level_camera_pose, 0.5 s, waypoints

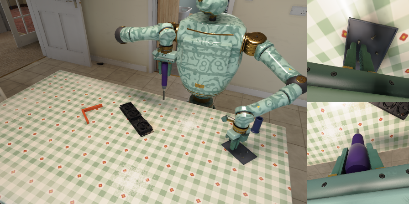R 64 516 992, 0 100 0, -91 0 41, 37. L 412 798 732, 0 100 0, 89 -1 46, 9. Base. Camera 821, 0 58 81, 100 -1 0
R516629498500600500409500541037 L603699433500600500589499546009 B500500500

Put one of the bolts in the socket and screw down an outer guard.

R516629498500600500409500541027 L603701433500600499587500549010
